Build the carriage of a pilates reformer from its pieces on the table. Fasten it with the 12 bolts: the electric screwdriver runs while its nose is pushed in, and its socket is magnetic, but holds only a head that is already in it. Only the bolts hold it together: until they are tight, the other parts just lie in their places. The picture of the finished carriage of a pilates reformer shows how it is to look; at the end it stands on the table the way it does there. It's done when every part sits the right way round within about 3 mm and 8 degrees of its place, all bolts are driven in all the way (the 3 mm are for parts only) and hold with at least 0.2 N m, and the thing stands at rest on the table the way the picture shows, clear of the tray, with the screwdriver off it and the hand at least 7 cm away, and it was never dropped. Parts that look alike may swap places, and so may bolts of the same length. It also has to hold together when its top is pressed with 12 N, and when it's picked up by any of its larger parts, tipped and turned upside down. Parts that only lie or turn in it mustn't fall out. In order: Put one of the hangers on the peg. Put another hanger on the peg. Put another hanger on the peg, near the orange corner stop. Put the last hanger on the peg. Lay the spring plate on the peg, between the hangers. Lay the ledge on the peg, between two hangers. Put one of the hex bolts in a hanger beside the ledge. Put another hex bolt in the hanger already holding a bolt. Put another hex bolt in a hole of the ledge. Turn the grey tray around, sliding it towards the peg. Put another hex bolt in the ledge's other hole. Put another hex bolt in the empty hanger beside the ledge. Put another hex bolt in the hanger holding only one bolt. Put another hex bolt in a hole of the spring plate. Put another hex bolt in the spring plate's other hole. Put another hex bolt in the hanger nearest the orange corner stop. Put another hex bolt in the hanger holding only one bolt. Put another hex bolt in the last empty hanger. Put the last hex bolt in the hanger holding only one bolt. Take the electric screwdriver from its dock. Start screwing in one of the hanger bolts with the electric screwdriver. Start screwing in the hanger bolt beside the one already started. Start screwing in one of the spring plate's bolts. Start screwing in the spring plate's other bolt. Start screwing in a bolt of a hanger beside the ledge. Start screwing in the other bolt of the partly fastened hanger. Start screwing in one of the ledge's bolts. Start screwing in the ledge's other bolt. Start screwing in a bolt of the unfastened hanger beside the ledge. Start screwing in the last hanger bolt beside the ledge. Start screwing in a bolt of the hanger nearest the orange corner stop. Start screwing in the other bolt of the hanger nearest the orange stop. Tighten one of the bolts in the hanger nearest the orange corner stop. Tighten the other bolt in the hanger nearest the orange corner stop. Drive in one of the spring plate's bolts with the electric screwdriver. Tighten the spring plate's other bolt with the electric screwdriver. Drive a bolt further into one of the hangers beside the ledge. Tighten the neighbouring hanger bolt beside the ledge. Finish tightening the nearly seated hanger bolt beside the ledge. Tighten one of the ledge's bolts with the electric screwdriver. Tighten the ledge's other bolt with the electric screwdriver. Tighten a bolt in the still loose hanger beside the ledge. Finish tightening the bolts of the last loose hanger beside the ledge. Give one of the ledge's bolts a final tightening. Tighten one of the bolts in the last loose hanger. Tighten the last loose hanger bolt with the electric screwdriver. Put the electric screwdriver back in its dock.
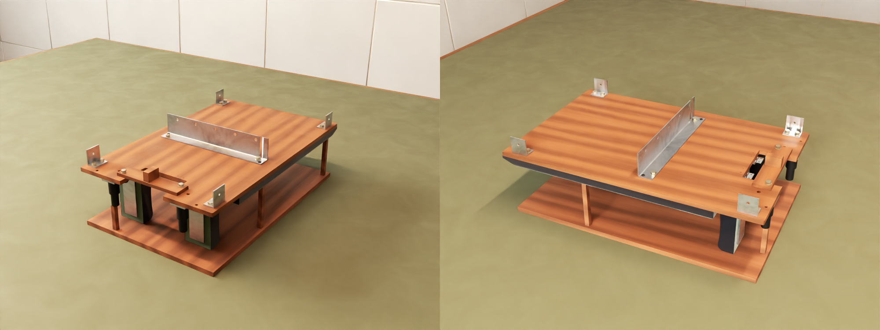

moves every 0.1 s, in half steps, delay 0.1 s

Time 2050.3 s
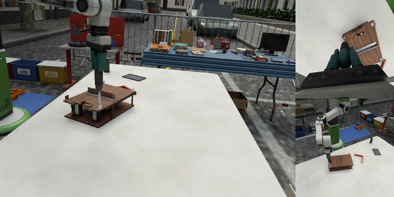C521 R455561485498600498429500570032e379492514

hold
hold
hold
hold
hold
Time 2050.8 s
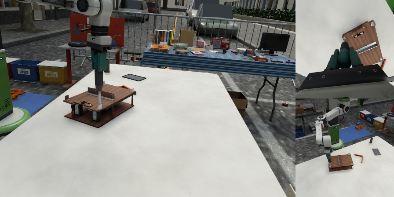C521 R455561485498600498429500571032e380492514

hold
hold
hold
R500500500498502502500
R500504500
R498508498498502500500
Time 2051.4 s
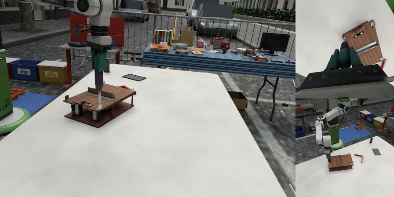C521 R456561485497600498430499571032e380492514

R498510498498502500500
R498508500
R500502500496502501500
R498494500
R498492498498502500500
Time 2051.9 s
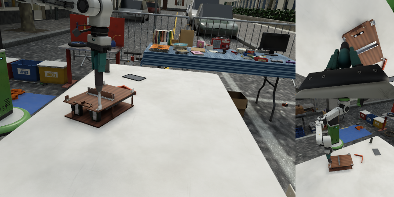C521 R455562485497600498431500572032e380492514

hold
R500496498498502502500
R500496500
R500496500498502502500
R498498498
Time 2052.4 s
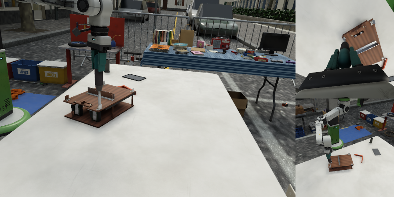C521 R455561485497600498432500573032e380492514

R498498498498502502500
hold
hold
hold
hold
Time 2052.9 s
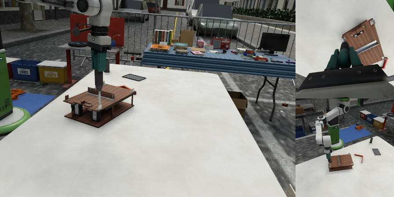C521 R455561485497600499433499574032e380492514

hold
hold
hold
R498500500
R498502500498502502500
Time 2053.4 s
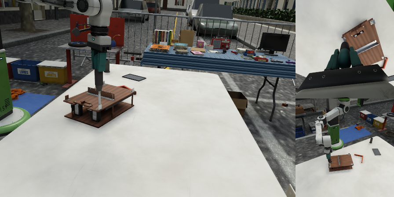C521 R455561485497600499433499574032e380492514

R498506500
R498512500498502502500
hold
R500506500498502502500
R500498500
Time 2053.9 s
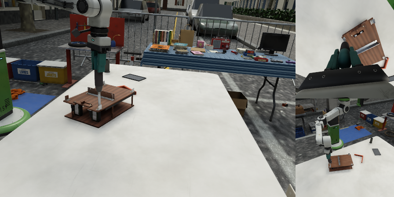C521 R455562485497600498434499575032e380492514

R500494500498502502500
R500494500
R500496500498502500500
hold
R500496500498502500500
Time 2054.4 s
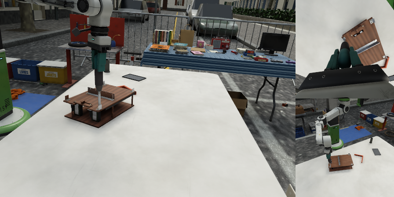C521 R455561485497600498435500576032e380492514

hold
R500498498498502500500
hold
hold
hold
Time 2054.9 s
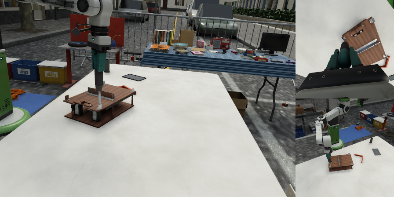C521 R455561485497600499437499577032e380492514

hold
hold
hold
hold
hold
R500500500498502500500
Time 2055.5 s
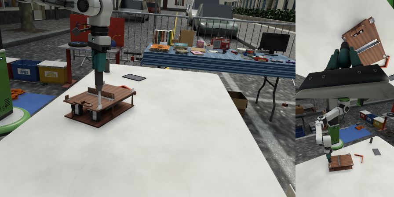C521 R455561485497600498436499577032e380492514

R500502500
R500506500
R500510498498502500500
hold
R500504498498502500500
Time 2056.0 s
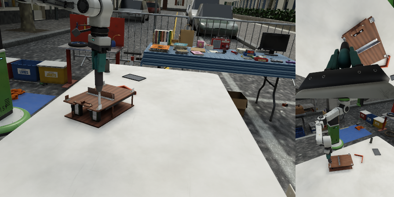C521 R455562485497600499438499578032e380492514

R500498498
R500492498496502499500
hold
R500494498498502500500
hold
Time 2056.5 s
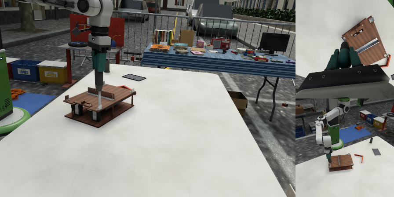C521 R455561485497600499439499579032e380492514

R500496498496502499500
R500496500496502499500
hold
hold
hold
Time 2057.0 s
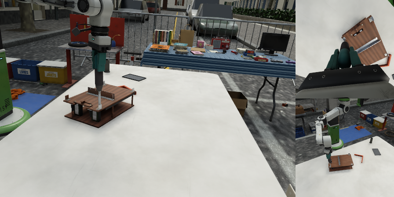C521 R455561485497600499440499580032e380492514

hold
hold
hold
hold
hold
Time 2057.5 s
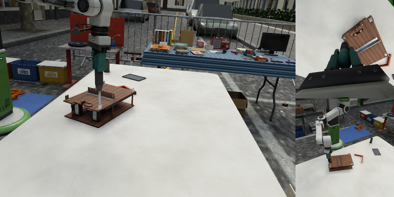C521 R455561485497600499440499580032e380492514

R498498498498502500500
R500500498
R500504498
R500510498496502501500
R498512500
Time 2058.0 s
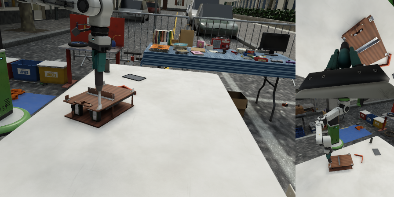C521 R455561485497600499441499581032e380492514

R498508500496502499500
R498502500
R500494498498502500500
R500492498
R500494500498502500500
